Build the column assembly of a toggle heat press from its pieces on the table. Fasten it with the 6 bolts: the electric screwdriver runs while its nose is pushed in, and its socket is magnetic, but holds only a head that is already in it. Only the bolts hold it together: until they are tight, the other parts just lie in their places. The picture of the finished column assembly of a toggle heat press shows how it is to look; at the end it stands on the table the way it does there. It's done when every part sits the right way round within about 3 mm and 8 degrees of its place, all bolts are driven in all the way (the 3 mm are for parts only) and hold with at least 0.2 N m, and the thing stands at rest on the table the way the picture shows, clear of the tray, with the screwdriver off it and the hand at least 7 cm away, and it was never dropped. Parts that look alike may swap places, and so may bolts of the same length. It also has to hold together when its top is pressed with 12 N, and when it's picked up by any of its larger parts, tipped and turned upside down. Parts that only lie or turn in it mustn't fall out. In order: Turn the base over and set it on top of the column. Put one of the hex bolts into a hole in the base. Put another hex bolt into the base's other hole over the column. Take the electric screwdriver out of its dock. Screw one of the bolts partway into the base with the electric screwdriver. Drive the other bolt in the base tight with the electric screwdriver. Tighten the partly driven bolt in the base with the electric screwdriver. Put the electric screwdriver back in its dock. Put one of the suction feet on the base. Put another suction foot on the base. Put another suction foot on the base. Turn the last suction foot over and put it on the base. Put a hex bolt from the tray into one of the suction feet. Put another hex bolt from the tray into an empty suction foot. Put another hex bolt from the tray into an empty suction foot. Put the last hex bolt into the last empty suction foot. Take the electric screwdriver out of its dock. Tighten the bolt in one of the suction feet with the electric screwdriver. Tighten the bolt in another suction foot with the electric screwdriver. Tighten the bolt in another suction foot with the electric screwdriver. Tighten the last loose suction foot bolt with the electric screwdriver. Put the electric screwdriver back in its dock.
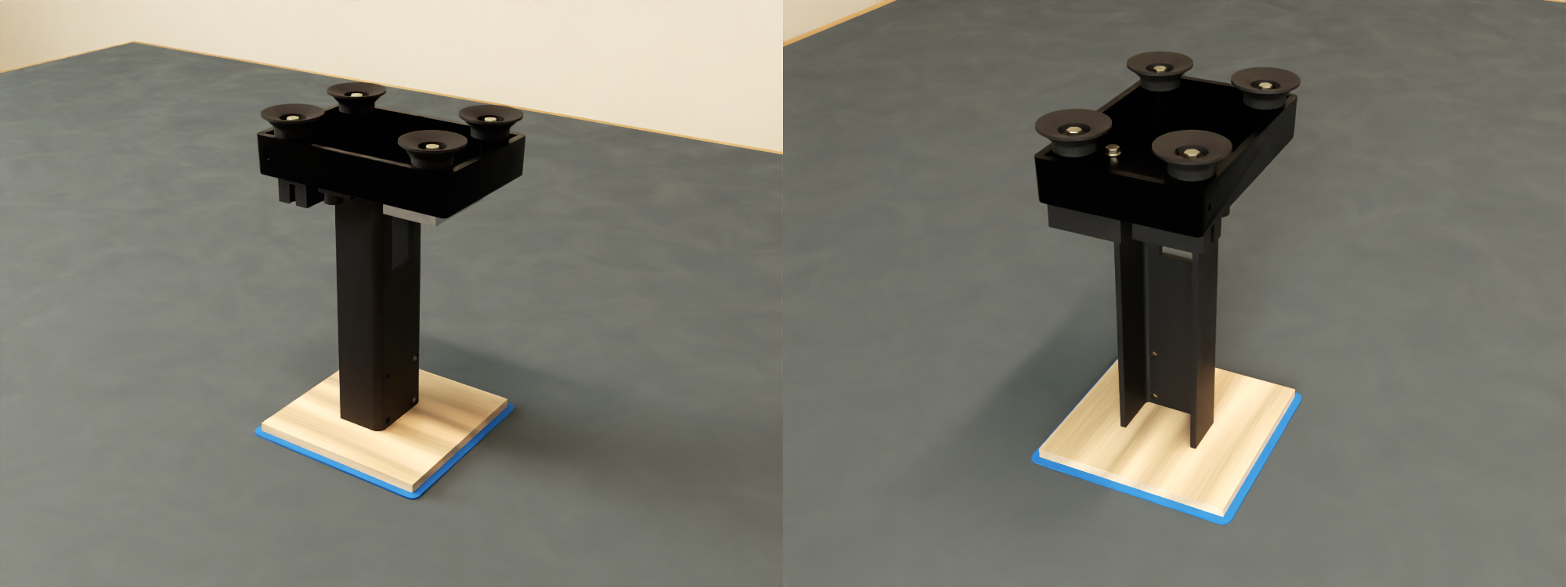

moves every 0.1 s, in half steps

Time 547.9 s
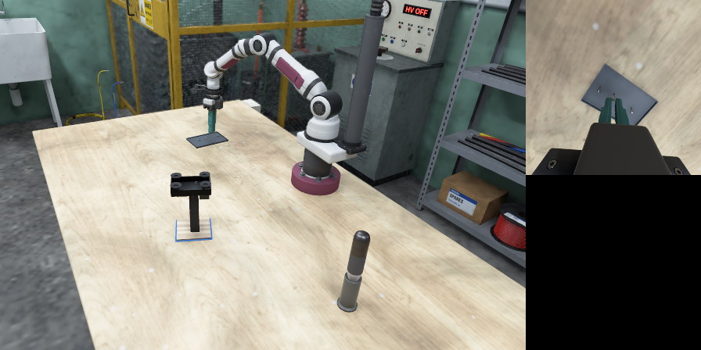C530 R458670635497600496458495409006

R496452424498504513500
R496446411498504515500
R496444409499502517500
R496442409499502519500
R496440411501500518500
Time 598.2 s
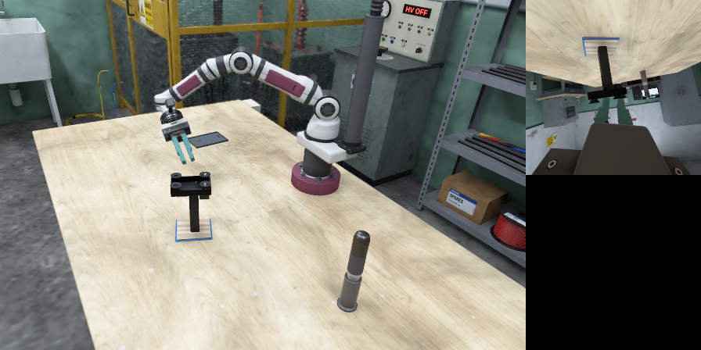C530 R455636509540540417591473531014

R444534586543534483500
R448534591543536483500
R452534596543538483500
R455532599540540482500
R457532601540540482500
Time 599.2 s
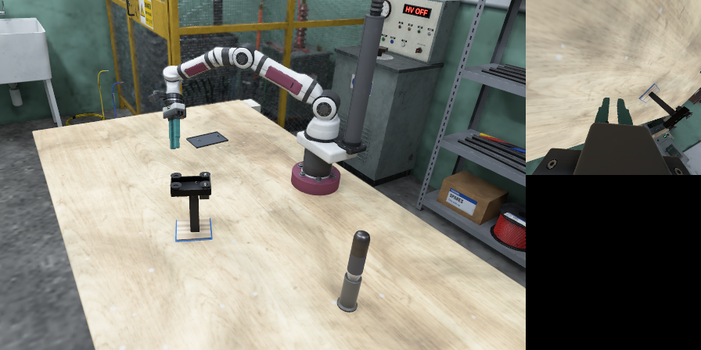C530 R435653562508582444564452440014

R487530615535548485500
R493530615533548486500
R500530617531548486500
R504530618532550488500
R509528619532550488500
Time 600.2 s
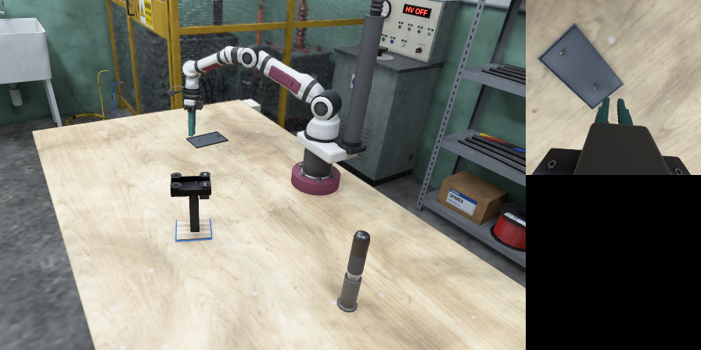C530 R441668622498599490481490402014

R524520566517526495500
R514524540510516497500
R505530517
R501526504504502499500
hold
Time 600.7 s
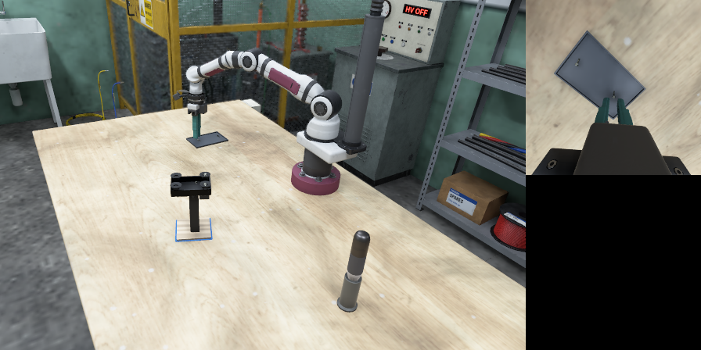C530 R444674629500600496471496404014

hold
hold
hold
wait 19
R500504500500500500496
R500510500504498501500
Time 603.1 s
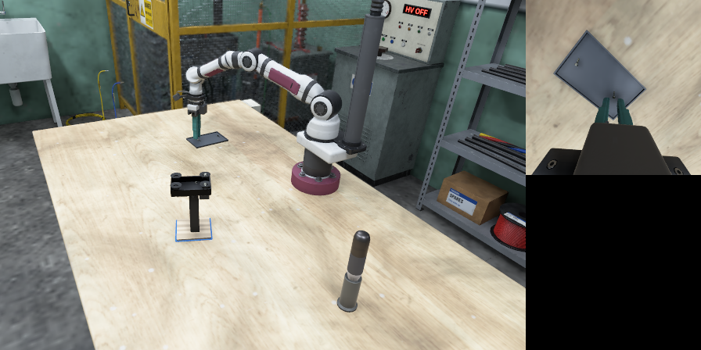C530 R444675629500600497471497404012

R499514498506498500500
R499512498504498499500
R500512500
R500510500
R500506500
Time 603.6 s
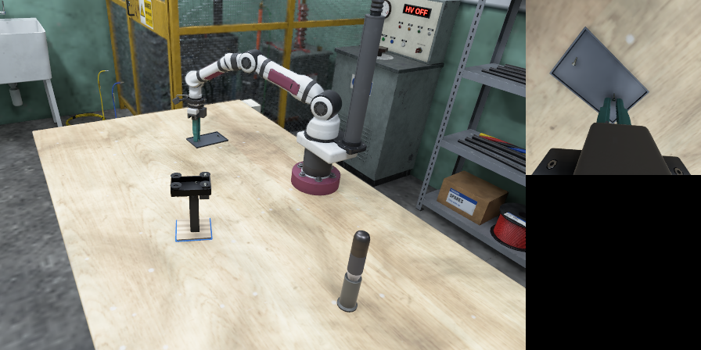C530 R444677629500600499472499404010

hold
R500502500500500500497
hold
hold
R500502500500500500497
hold
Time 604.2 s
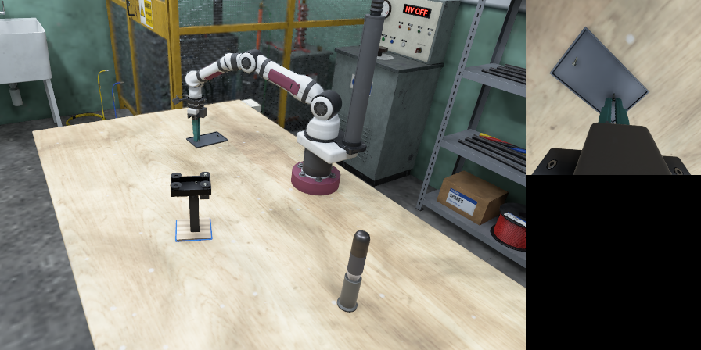C530 R444677629500600499472499404006

hold
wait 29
R499488498
R499470496
R493464483499500504500
R487470464497500509500
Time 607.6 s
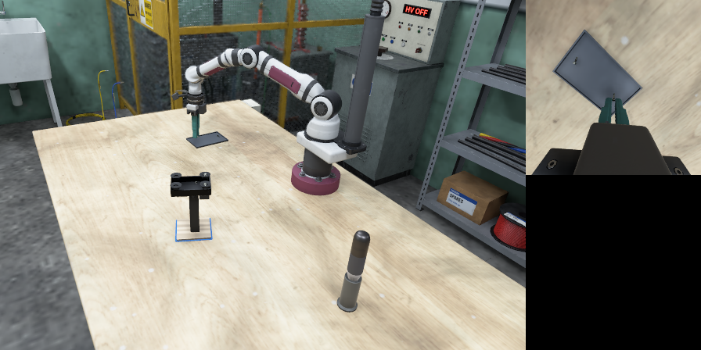C530 R443672626498600499472499404006

R478470442494500514500
R472464421492500521500
R472458406491500526500
R473454397493500525500
R475452397495500525500
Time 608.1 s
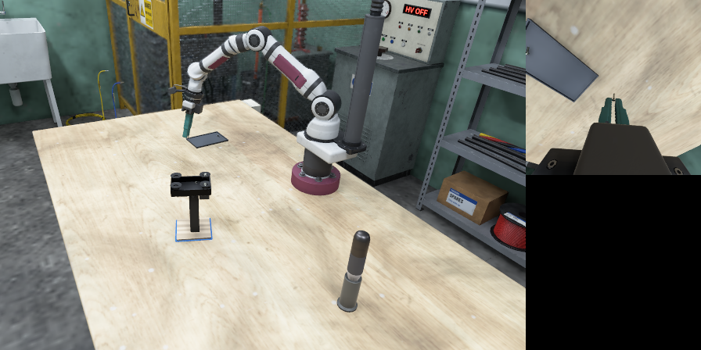C530 R436662603478597494473488404006

R480450398495500526500
R484452398497500526500
R488452399499500525500
R495452399501498525500
R500452402502498527500
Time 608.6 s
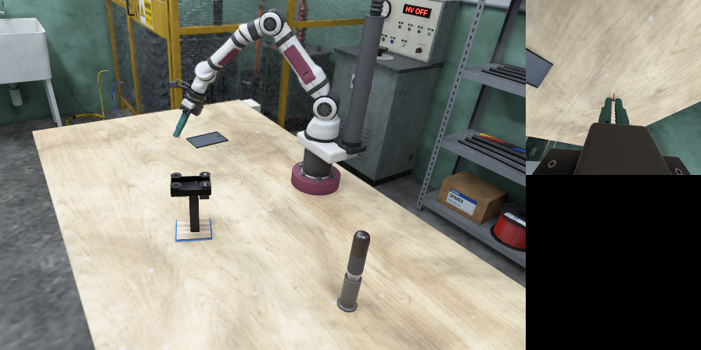C530 R433649577455589495477483404006

R502452403504498526500
R507452404506496525500
R509450403506494525500
R511450405506496525500
R517448405507494525500
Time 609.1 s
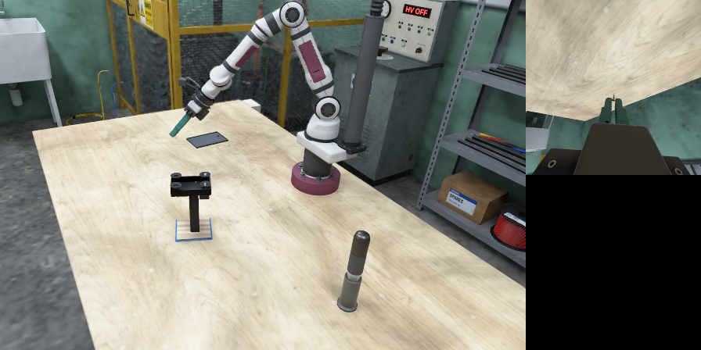C530 R435637553436576499483485403006

R522446406507494525500
R524444407506494525500
R529446410506494525500
R533446415507492525500
R536448418507492523500
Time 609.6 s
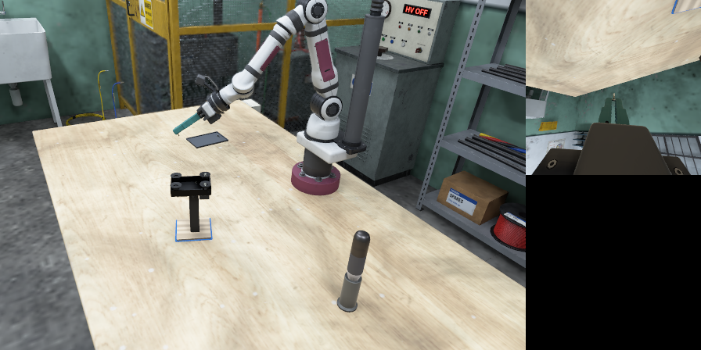C530 R442624532421561501490489401006

R538448420505494524500
R541450421505494524500
R543462420506494521500
R541478421508496519500
R540498417511498516500
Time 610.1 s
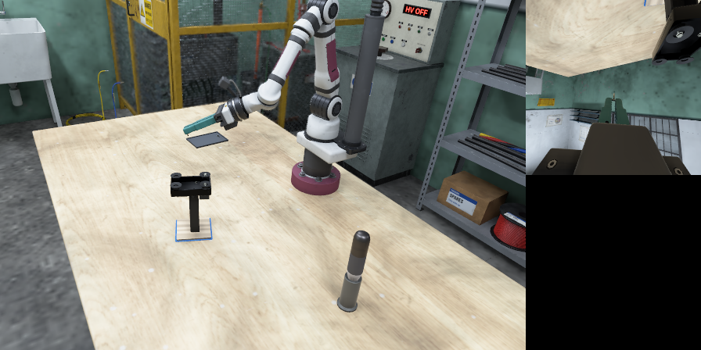C530 R455614510410543502496496400006

R536514412514500512500
R535526408516502512500
R534534406517506514500
R535536408513510515500
R536536410507514517500
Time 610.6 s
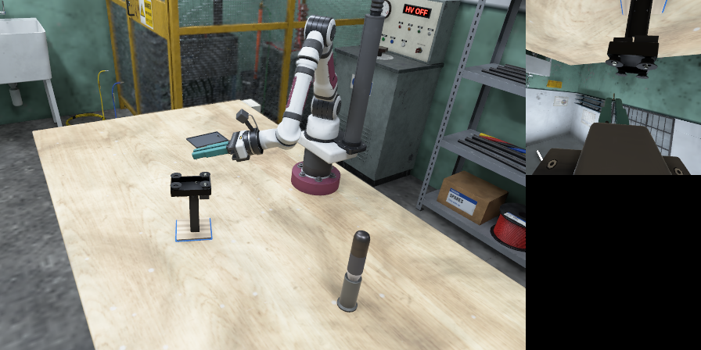C530 R464621486406531513489509401006

R535536414501520518500
R534536419497522518500
R528530435491520513500
R519524452488516510500
R503522474492510507500
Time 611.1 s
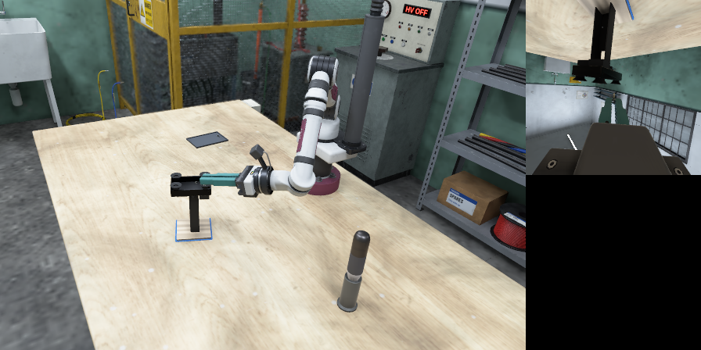C530 R471628470407521529471502404006

R487520491497504503500
R485514500498500501500
hold
hold
hold
hold
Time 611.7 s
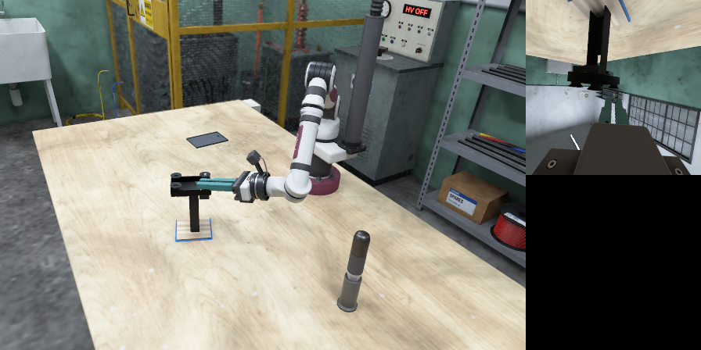C530 R469631469407520531469500405006

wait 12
R498500501
R492500502
R483500505
R470502511
R457502515
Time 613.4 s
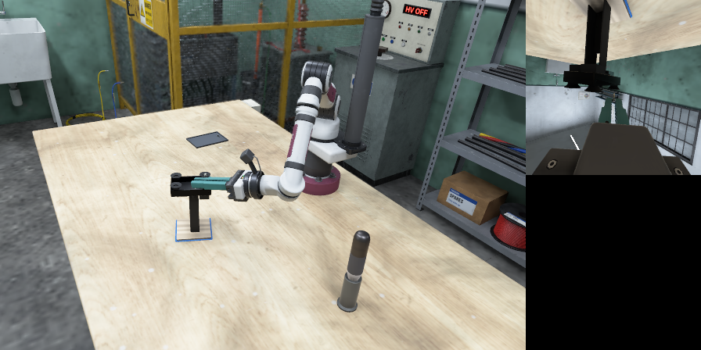C530 R465631471407520531469500405006

R451500517
R449500517
R455502516
R464504513
R480506508
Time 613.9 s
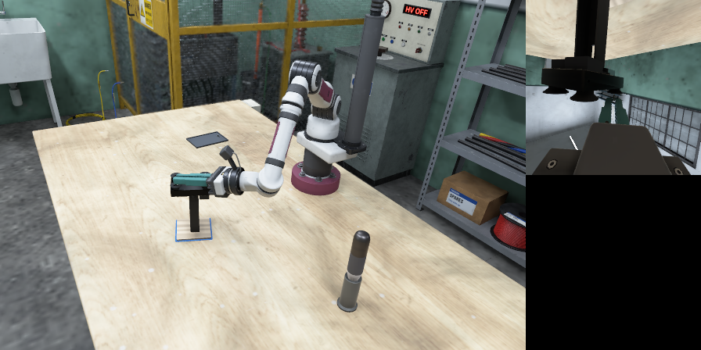C530 R453632475407520531469500405006

R490506503
R496504499
hold
hold
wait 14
R502504499501500502500
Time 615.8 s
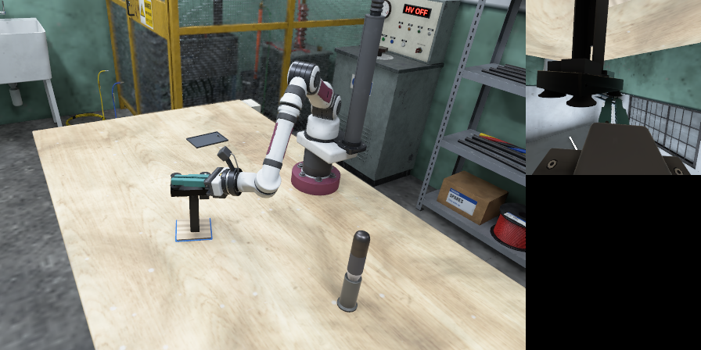C530 R452632475407520530469500405006

R502506499499500502500
R500506500499500502500
R500504500
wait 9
R500500500500500500504
hold
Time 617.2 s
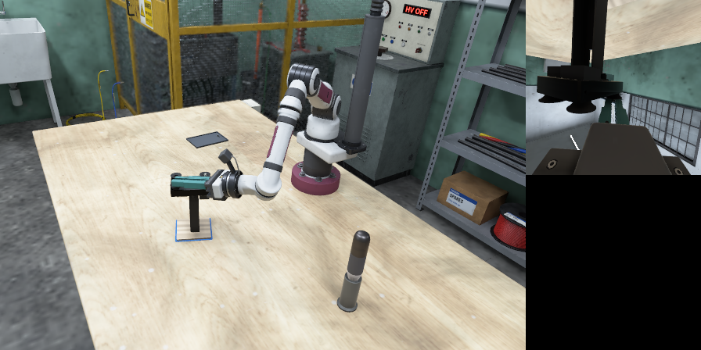C530 R452634475407519530469499405006

hold
hold
hold
hold
hold
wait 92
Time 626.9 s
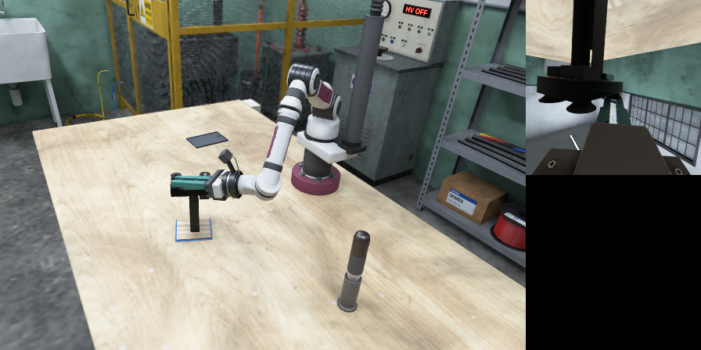C530 R452634475407519530469499405010

R502496499
R508480500
R511470503496504499500
R507478517487510500500
R498490534480516502504
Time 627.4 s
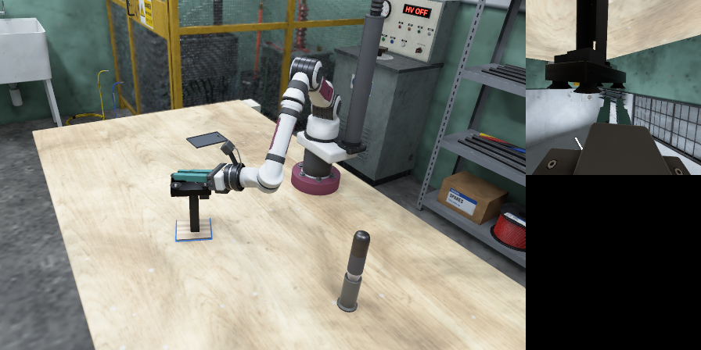C530 R454629477408521533465493407010

R494498556468524503500
R490502572457532504500
R491504580452538506500
R490504584450542509500
R491502586450544513500
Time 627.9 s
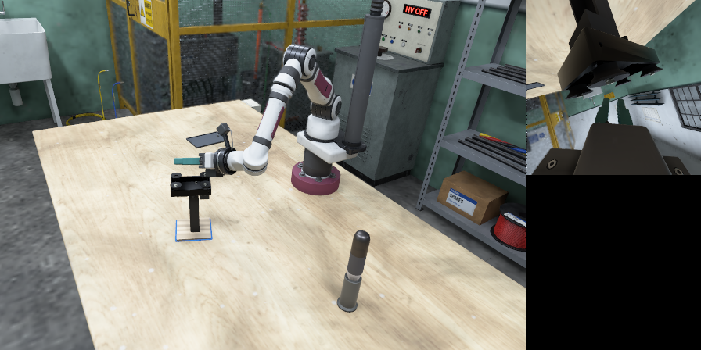C530 R451630497420533550441457432014

R491504586450548515500
R491504586449550517500
R490506584449552519500
R490506584452554521500
R491506582453556525500
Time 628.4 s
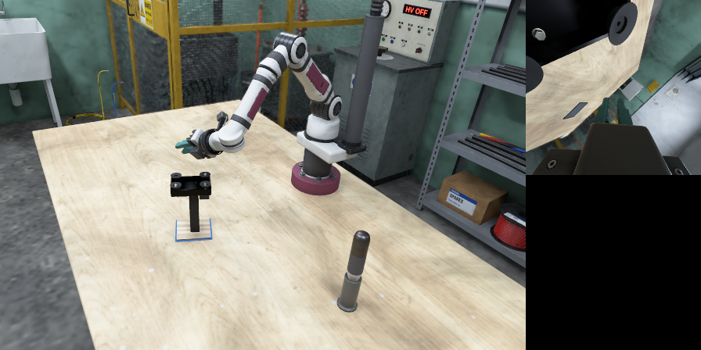C530 R448631517437545563432429484014

R490506578454558526500
R490508576456558528500
R488512571460558527500
R486516565464556527500
R487520560467554529500
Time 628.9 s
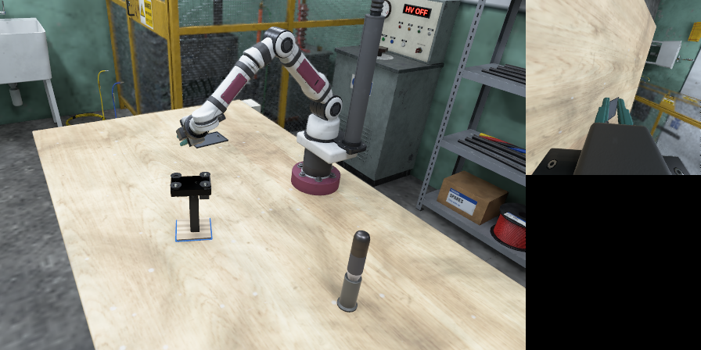C530 R445634539462560570464421549014

R486520558469554528500
R488522558471556528500
R488522558473556529500
R488522558473556529500
R491522559476558530500
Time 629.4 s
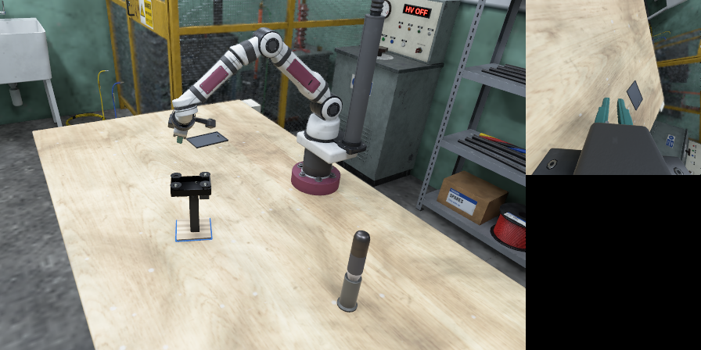C530 R442640555482572567517435574014

R493522561478558530500
R495520560478558530500
R498520561480560529500
R498520561481560529500
R498520561483562528500
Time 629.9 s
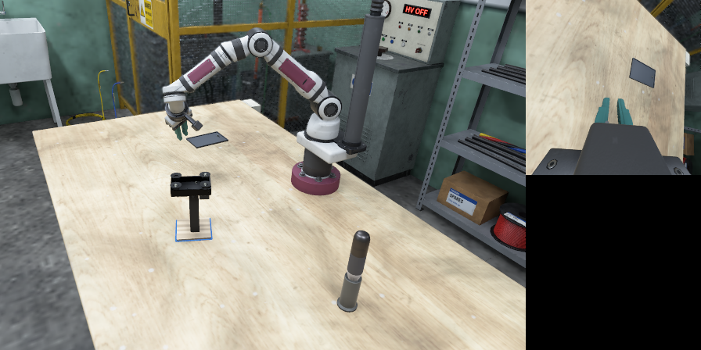C530 R441645569496580560566457562014

R499520561483562528500
R501522560485562527500
R504522561487564527500
R506520561487564527500
R506520561487564527500
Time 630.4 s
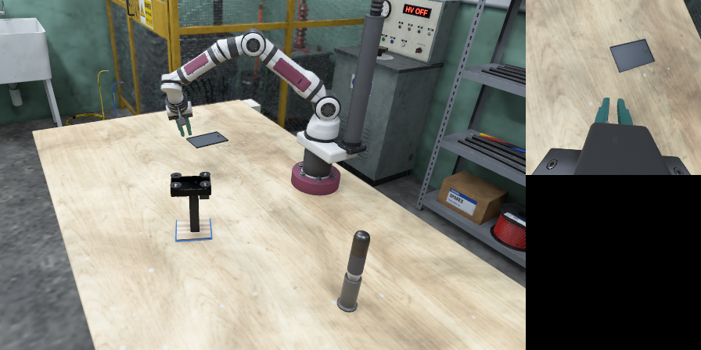C530 R441651586507588547597484516014

R508520560489564524500
R510520562490566524500
R512520561492566523500
R514520561492566523500
R514520561492568521500
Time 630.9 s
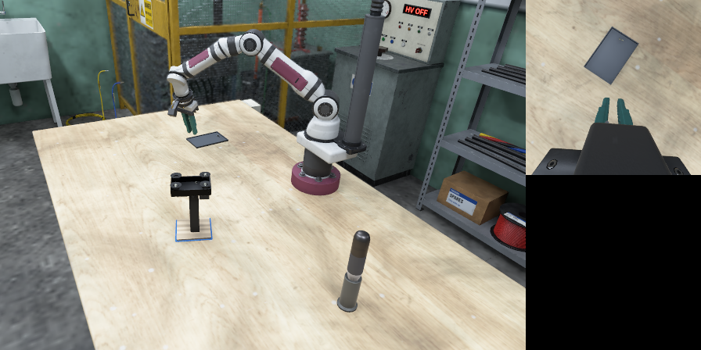C530 R445657603511595530587505451014

R517520562492568521500
R520520561493568519500
R522520560495568518500
R522518560494568516500
R523518562493568517500
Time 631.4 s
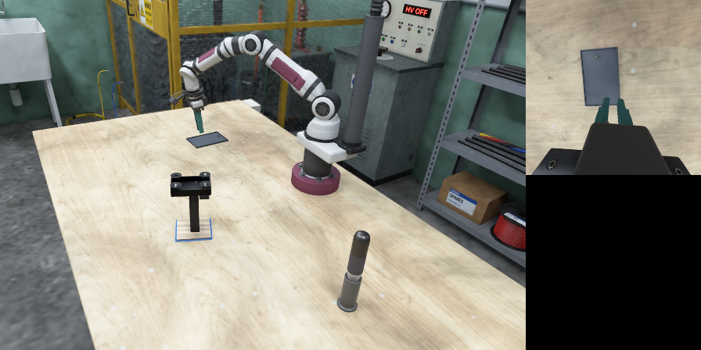C530 R450662620511598516539511408014

R525518561494570516500
R527520561494570516500
R528518558494570514500
R530518558493570512500
R529518554493566512500
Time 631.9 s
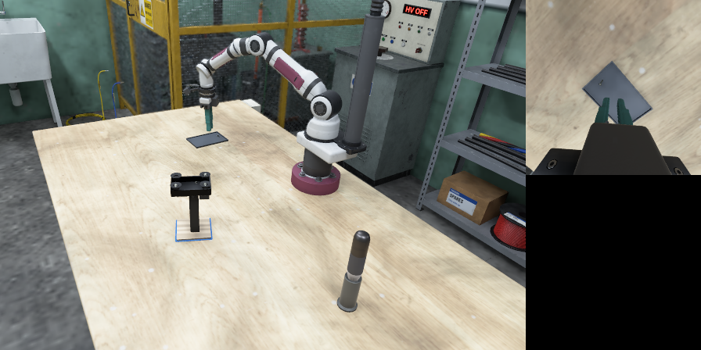C530 R457666634505600505480506402014

R527518548495558510500
R522516537496544507500
R516518525497530505500
R508526512501516502500
R504528505
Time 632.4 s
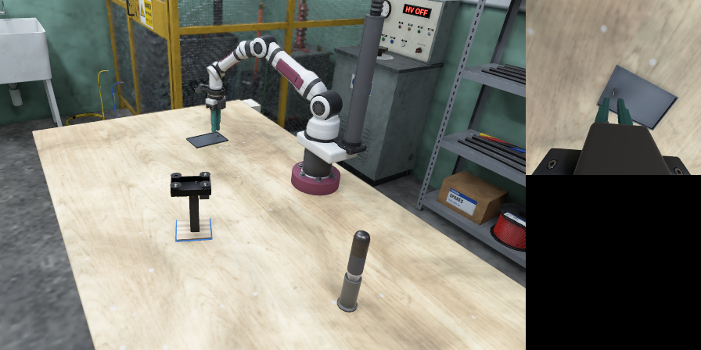C530 R462673642499600500446500416014

R501518502
R500506500500500500500
R500500500
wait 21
R500500500500500500496
R502504499500504500500
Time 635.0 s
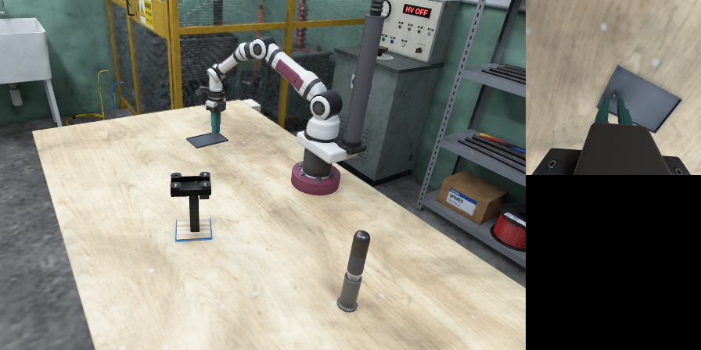C530 R462674643499600500446500416014

R505508496500508500500
R505512496500508500500
R504514499
R502512499500502500500
R500510500
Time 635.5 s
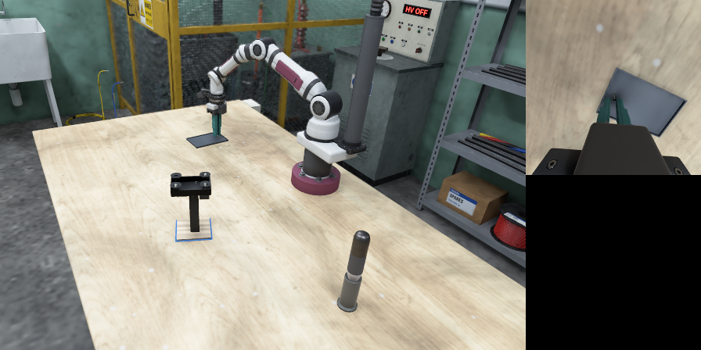C530 R463677642499600500442500419010

hold
R500502500500500500497
hold
hold
R500502500500500500497
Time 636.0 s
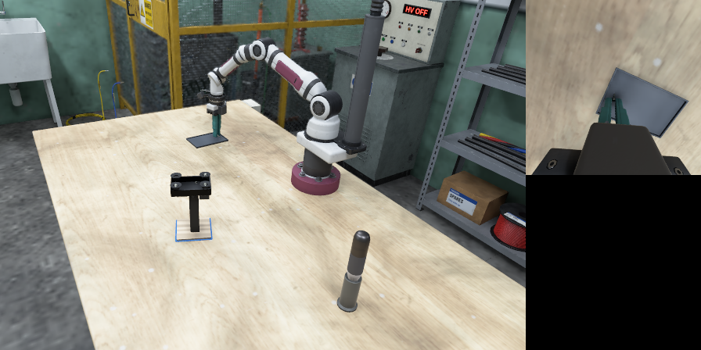C530 R463677642499600500441500419006

hold
hold
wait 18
R499492498
R499474496
R490466488498494501500
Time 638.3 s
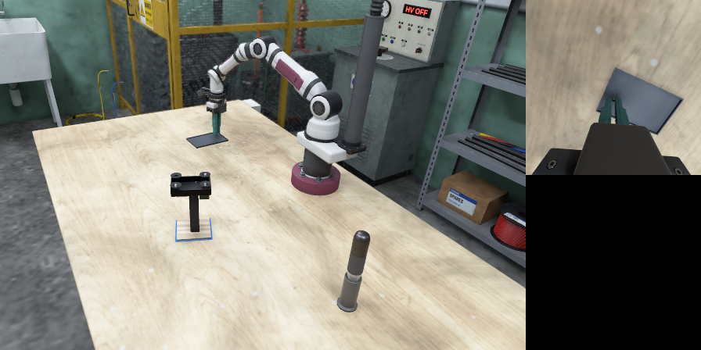C530 R463675642499600500441500419006

R478472475494484502500
R466480456489474503500
R456478436485462505500
R447474422481454508500
R444470412480450510500
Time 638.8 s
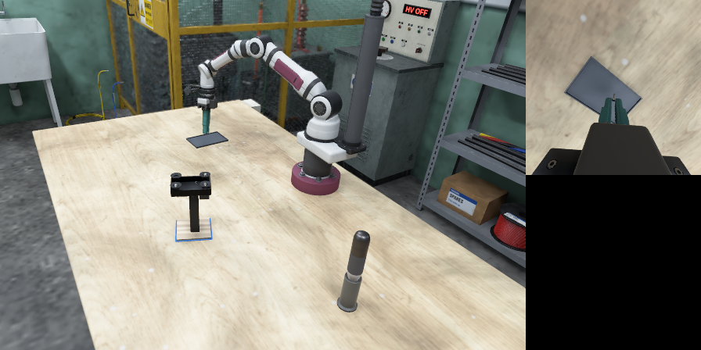C530 R452667626497599488470488405006

R447470407478450511500
R452470404477448513500
R455470401473448514500
R459468398474448516500
R464468396474448518500
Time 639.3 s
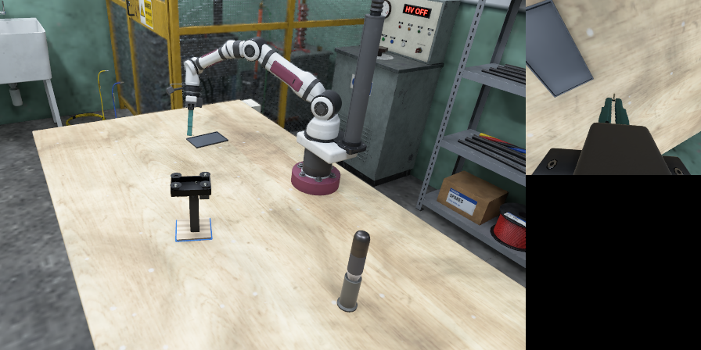C530 R441660603496595469513470406006

R468468395472448519500
R470468394470448519500
R474468393469450522500
R480468391468450524500
R484468392468450524500
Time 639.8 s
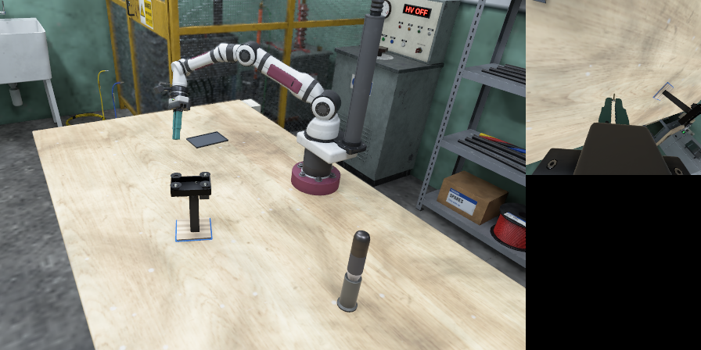C530 R434652575499584446560457432006

R491466392466452525500
R494464391464454526500
R501464391462454526500
R506464394462456526500
R510462395460458527500
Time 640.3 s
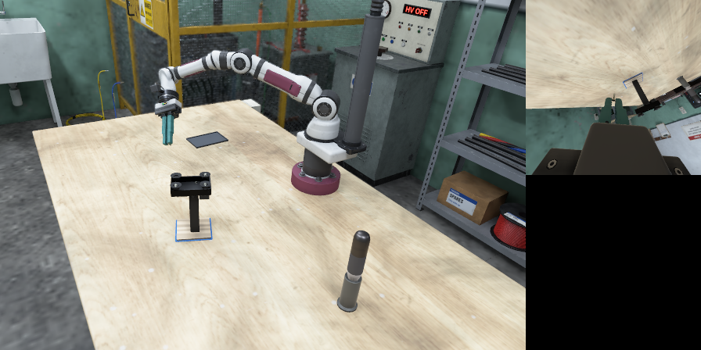C530 R433642544511563423591462483006

R514462393458458527500
R520462394456462528500
R525462394456464526500
R528464400455466524500
R530466405454470522500
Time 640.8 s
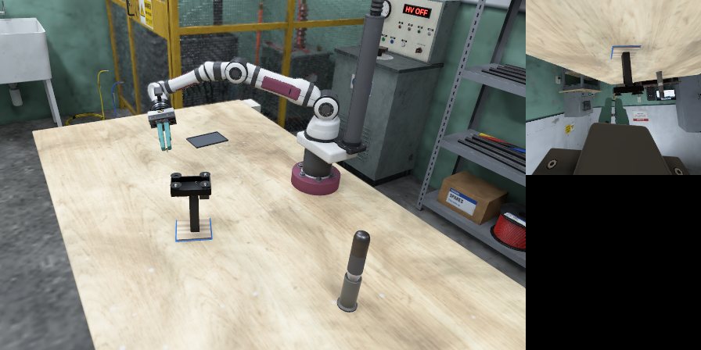C530 R439632517528535411596487525006

R528470420462478518500
R522478441470484511500
R518490457479490506500
R515506466489494503500
R510510478
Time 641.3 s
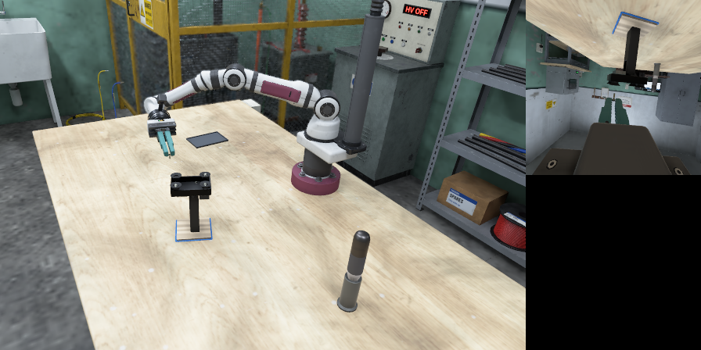C530 R444629504536520409593501537006

R503506491
hold
hold
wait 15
R502500493
R506500484
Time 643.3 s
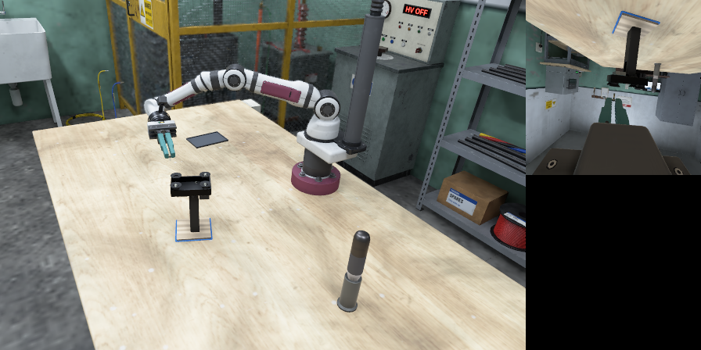C530 R444630503536520409593501537006

R514502471
R520502456
R524502449
R524502447
R520504454
